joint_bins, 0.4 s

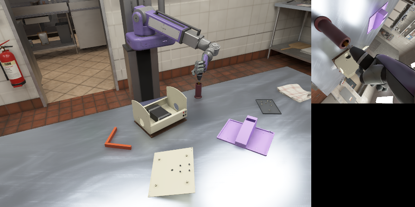R joints -33 73 87 -74 -89 13, 580 96 189, -13 -98 -16, 97 -9 -22, 0, tips 37 65 102, 19 31 75, 5 29 74, -8 26 68, -19 28 64. Torso joints 692. Base. Camera 1616 -464 711, -81 26 -53, 34 94 -6

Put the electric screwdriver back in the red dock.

128 123 132 128 130 133 0 128 128 128 128 128 128 128 128 128 128 128 128 128 128 128 128 128 128 128
